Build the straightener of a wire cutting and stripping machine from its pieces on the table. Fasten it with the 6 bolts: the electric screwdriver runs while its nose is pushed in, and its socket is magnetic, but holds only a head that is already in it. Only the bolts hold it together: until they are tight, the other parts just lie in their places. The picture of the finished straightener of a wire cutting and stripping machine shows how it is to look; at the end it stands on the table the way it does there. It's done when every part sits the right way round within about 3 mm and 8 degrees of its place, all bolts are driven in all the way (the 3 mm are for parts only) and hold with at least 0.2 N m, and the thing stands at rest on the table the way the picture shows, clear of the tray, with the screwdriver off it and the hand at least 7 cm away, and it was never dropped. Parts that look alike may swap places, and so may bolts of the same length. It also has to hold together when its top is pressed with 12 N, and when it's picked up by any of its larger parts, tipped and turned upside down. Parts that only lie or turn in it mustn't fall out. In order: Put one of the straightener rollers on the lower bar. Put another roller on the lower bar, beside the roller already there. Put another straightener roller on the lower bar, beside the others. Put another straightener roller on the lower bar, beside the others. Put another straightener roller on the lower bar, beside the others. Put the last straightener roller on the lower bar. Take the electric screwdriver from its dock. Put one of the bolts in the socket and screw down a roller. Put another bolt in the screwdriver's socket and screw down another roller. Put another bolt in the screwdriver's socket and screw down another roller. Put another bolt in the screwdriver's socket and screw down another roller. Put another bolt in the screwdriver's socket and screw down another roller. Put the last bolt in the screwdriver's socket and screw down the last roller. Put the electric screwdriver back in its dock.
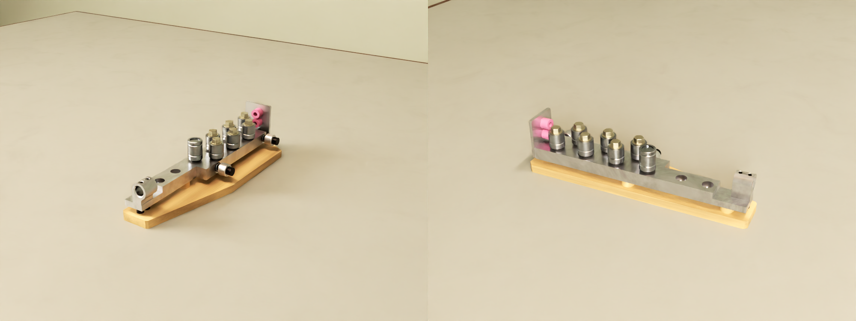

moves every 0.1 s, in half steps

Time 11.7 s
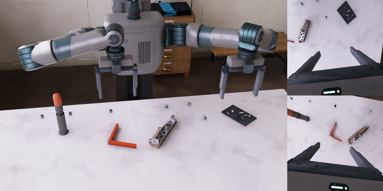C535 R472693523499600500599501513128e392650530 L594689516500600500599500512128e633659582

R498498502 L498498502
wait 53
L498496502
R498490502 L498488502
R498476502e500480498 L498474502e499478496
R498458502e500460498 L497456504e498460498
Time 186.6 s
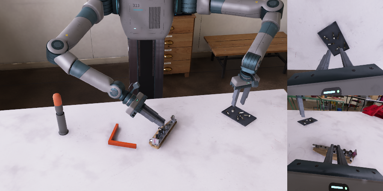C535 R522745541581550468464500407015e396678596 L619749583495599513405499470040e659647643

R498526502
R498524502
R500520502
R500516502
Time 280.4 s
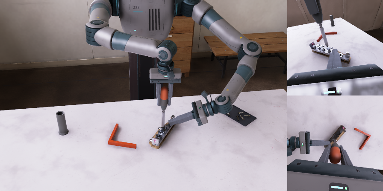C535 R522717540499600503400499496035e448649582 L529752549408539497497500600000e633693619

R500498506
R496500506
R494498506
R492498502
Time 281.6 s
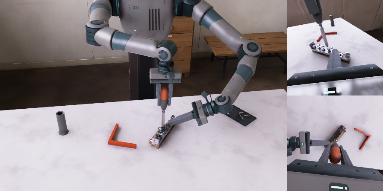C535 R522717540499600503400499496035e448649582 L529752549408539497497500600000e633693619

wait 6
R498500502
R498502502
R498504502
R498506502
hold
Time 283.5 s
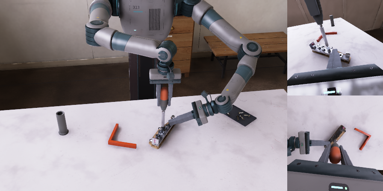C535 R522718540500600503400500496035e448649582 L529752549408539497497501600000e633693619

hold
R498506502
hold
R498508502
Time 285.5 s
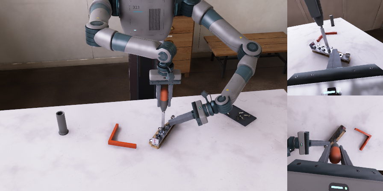C535 R522719540500600503400500495035e448650582 L529752549408539497497500600000e633693619

R498506502
hold
R498508502
hold
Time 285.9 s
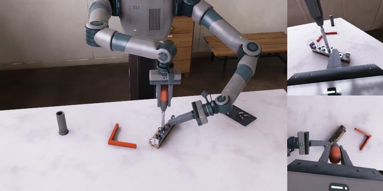C535 R522719541500600503400500495035e448650582 L529752549408539497497500600000e633693619

R498506502
hold
hold
hold
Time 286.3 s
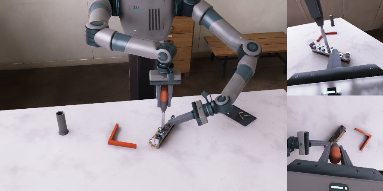C535 R522719541500600503400500495035e448650582 L529752549408539497497500600000e633693619

hold
hold
hold
hold
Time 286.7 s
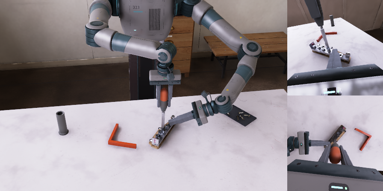C535 R522719540500600503400500495035e448650582 L529752549408539497497500600000e633693619

hold
R498506502
hold
hold
hold
R498506502
R498508502
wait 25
R498498502
R498484502
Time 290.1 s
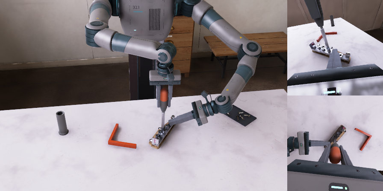C535 R522720540500600503400500496035e448650582 L529752549408539497497500600000e633693619

R498464502
R496440502500500498500
R494416506500500492500
R489408518501500482500e452474501
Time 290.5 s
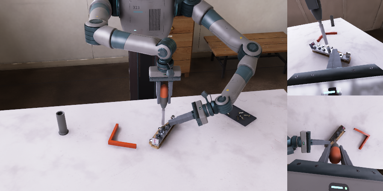C535 R521713540501600503400501496035e447646582 L529752549408539497497500600000e633693619

R487414530501500474500
R485426540503500466500
R485442542503500464500 L504498504
R485462540503500466500 L514478504
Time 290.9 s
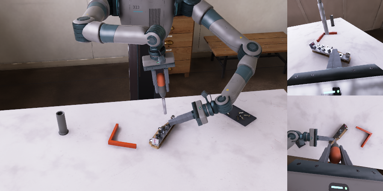C535 R520701545516599504401516496035e433645582 L529752549408539497497500600000e633693619

R487476532503500474500 L534452505500506494500
L560426508498518486500
L586422512499532474500
R498494506500500496500 L608434517497540462500
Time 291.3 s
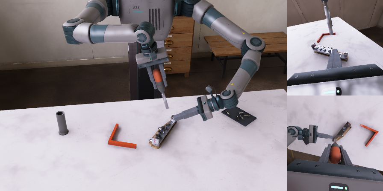C535 R518699549527596505404527496035e424647583 L537744550411545503504501600000e637685619

L621454519493544450540e501396470
L629470522490544444500
L633482524486544440500
L637492526484544438500
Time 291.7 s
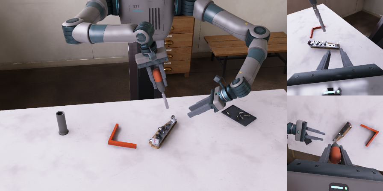C535 R518698549527596505404528496035e424647583 L555738553428567519527501596040e638669616

L637498526480544437500e508422494
L637500526476542439500
L635504526472542441500
L637508526468544443500
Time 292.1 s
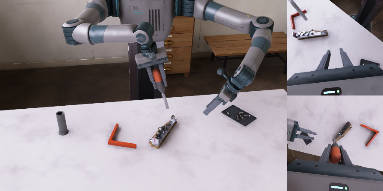C535 R518699549527596505404528496035e424648583 L576738557457588522547501588040e641658617

R498496504 L635512526466544445500e531454535
L635516526463544449500
L633518526463544453500
L633524526461546457500
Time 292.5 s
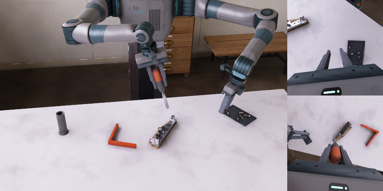C535 R518699549527596505404528496035e424648583 L597741561487599510567501575040e648652625

L629528526463548463500
L623534526467550471500e554506584
L609536523473548479500
L586538518482544487500
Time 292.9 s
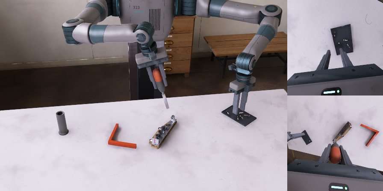C535 R518698549527596505404528496035e424647583 L617746564504600493584501555040e657652638

L558534514490534492500
L530522507
L512510504498510498500
hold
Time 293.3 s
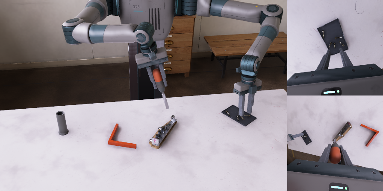C535 R518699549527596505404528496035e424647583 L624751565506599488591500542040e659654644

hold
hold
L500498502
hold
hold
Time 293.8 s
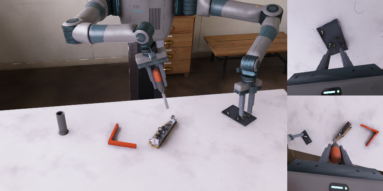C535 R518699549527596505404528496035e424647583 L624751566506599488591500542040e659654644

hold
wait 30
L498500504500500500470
L494514506508502504500
L492530510516502506500
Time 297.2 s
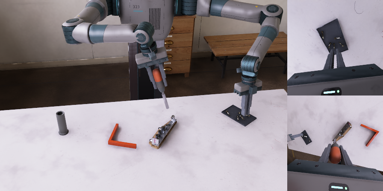C535 R518699549527596504404528496035e424647583 L624752566505599490591500541010e659654644

L492538510522502509500
L492538510520502509500
L496532508514502506500
L496524506
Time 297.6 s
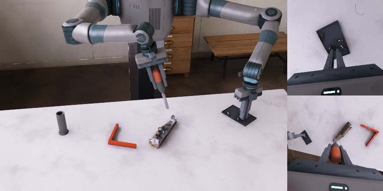C535 R518699549527596505404528496035e424647583 L623758567500600499592500540010e657656639

L498518506
L498514504
hold
hold
L498502502
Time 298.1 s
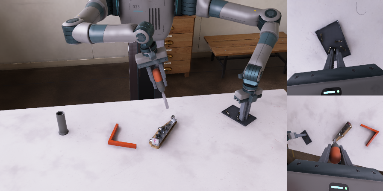C535 R518699549527596504404528496035e424647583 L623760567500600500592500540010e656658638

hold
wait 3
L498502502500500500490
hold
hold
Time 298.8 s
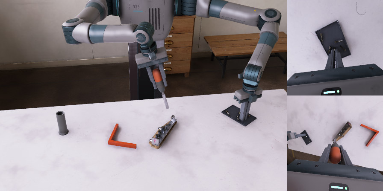C535 R518699549527596505404528496035e424647583 L623760567500600500592500540004e656658638

hold
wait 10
L498488502500498500500
L496464502500494500500
L478438497502480502500e496474492
